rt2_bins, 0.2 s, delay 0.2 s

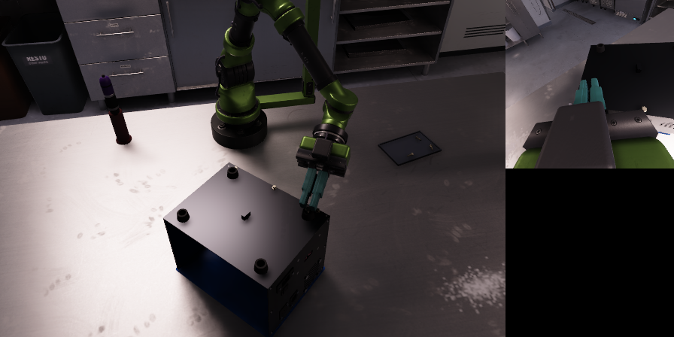R 506 90 976, 78 -45 -43, -50 -86 0, 8. Camera 1039 -63 1587, -72 7 -69, 13 99 -4

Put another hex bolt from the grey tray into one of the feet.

0 129 127 129 128 128 128 255
